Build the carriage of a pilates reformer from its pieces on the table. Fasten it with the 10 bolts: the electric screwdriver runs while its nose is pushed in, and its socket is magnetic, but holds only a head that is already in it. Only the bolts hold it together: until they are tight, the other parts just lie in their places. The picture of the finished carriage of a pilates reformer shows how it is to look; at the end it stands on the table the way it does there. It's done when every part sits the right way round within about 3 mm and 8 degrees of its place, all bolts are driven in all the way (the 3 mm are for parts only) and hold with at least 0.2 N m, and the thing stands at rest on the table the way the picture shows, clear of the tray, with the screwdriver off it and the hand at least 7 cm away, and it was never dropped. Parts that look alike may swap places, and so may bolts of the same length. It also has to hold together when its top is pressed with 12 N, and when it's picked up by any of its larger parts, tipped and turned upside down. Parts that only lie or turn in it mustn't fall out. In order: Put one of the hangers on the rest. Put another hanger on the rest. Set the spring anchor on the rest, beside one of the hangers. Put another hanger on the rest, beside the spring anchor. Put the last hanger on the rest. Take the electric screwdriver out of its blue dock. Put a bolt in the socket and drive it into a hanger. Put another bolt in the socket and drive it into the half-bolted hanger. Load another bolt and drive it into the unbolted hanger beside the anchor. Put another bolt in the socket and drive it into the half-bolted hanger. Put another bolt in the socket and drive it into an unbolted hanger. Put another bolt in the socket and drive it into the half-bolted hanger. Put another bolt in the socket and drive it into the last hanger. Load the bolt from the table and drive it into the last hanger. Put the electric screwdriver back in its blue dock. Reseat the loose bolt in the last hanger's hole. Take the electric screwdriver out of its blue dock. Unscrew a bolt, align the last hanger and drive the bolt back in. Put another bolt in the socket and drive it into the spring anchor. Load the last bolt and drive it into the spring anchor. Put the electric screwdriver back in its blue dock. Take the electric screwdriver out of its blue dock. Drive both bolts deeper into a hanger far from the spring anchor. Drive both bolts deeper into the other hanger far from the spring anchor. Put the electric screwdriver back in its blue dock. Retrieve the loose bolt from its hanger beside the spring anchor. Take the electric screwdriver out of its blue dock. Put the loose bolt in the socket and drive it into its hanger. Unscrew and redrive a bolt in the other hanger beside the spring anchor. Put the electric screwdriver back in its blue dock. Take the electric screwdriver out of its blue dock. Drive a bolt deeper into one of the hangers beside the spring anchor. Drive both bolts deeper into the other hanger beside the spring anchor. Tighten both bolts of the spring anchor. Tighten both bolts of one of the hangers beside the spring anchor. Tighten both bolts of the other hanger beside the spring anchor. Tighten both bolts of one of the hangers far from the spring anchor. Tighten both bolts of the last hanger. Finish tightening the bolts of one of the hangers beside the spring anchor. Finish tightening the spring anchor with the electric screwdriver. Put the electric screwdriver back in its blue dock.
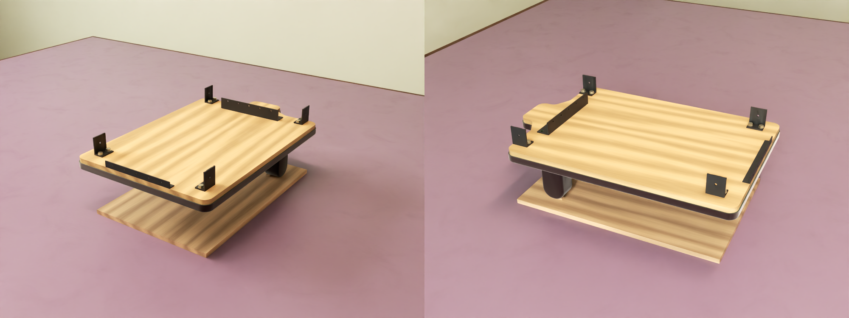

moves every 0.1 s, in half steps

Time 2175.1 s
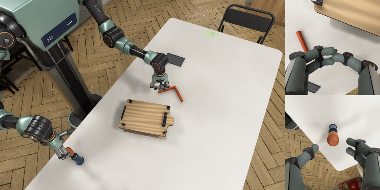C556 R398715323501600500548500412060t500461646i512537647m488538647e324670350 L516734418504600501400504493000t500507628i512497630m488497630e451674467

R497530502498500501500
R498544501
R498558501
R500564503
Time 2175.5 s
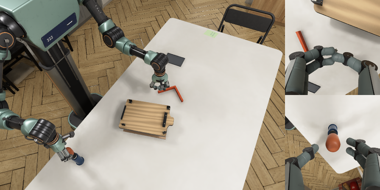C556 R398724322500600500548500412060t500461646i512537647m488538647e326675355 L516734418504600501400504493000t500507628i512497630m488497630e451674467

R499566506500500500500
R499560506
R500554503
R500540503
